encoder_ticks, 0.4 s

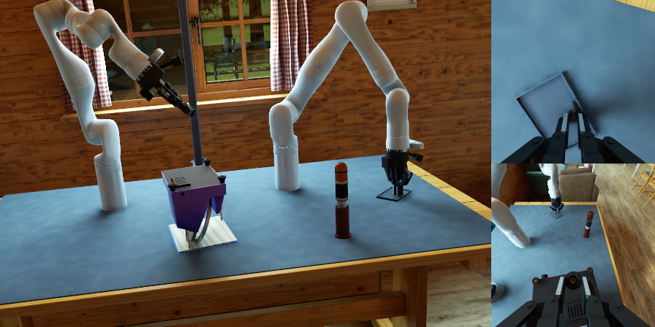R joints -27 18 -57 91 -25 61 72, 431 -20 403, 0 67 -74, 100 0 0, 23. L joints -55 38 3 114 -5 28 138, 286 673 31, 1 0 -100, 97 23 1, 12. Camera 1786 22 599, -96 8 -27, 11 99 -8
1744,2258,1398,3078,1766,2744,2870,23,1423,2481,2083,3344,1995,2362,3617,12

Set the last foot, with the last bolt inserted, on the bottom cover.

1743,2258,1398,3078,1766,2744,2870,0,1426,2480,2085,3342,2001,2370,3618,11
